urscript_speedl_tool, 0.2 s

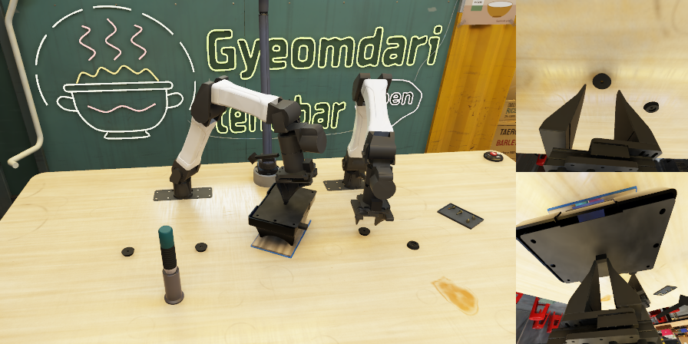R 84 632 973, 22 97 -7, 40 -2 92, 17. L 324 719 975, -1 99 -11, 100 0 -8, 52. Camera 761, 0 49 87, 100 -1 0

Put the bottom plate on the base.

speedl(in_tool([0.005, -0.007, -0.001, 0.01, -0.04, 0.02]), a=5) # right
rq_move(231) # right
speedl(in_tool([0.000, 0.000, 0.000, 0.00, 0.00, 0.00]), a=5) # left
rq_move(78) # left
